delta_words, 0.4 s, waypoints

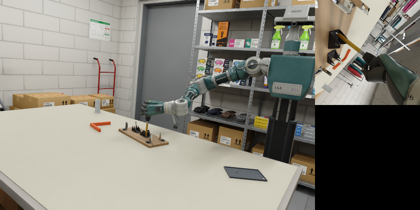R -60 265 1304, -67 8 74, -73 12 -68, 0, tips 35 65 102, 20 39 66, 5 38 66, -10 34 62, -23 32 59. Base. Camera 420, 2 18 98, 100 -9 0

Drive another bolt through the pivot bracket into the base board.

R right 1 down 4 tipaway 0 open 1t499500500i500508490m500507494r499508494l501508490 B500501500
